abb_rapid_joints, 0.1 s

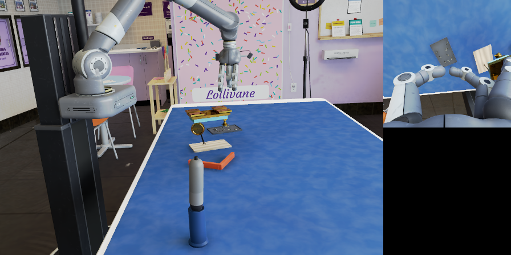R joints -53 36 -17 87 -9 70 102, 522 392 213, 0 -2 -100, 4 -100 2, 7, tips 0 -16 158, 30 124 157, 0 14 160, -30 124 158. Torso joints 747. Base. Camera 780 -1210 504, -26 92 -28, 96 26 -6
MoveAbsJ [-52.6,36.4,-17.1,86.8,-8.8,69.5,101.7], vmax, fine, tool0;
g_MoveTo 6.6;
Set_thumb [0.0,-15.8,157.6];
Set_index [30.3,124.3,157.2];
Set_middle [0.0,14.2,159.7];
Set_ring [-30.3,123.8,157.9];
Set_torso [746.7];
Set_base [0.0,0.0,0.0];

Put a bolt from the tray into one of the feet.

MoveAbsJ [-49.6,37.2,-12.2,90.7,-8.8,62.6,88.0], vmax, fine, tool0;
g_MoveTo 6.4;
Set_thumb [0.0,-15.4,157.5];
Set_middle [0.0,14.3,159.6];
Set_ring [-30.3,124.7,157.4];
